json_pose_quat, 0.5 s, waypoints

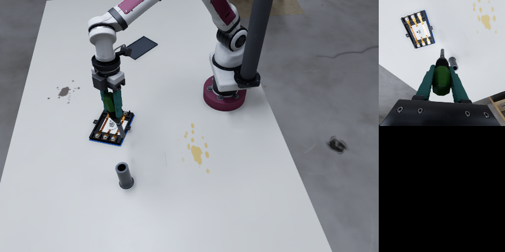R 401 229 998, 8 11 -99, -74 67 1, 34. Camera 275 837 1661, -10 -61 -78, -99 15 1
{"arm": {"position": [0.401, 0.229, 0.998], "rotation": [0.060, -0.405, 0.912, 0.032], "gripper": 0.034}}

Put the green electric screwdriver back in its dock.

{"arm": {"position": [0.403, 0.330, 1.013], "rotation": [0.074, -0.546, 0.833, 0.056], "gripper": 0.000}}
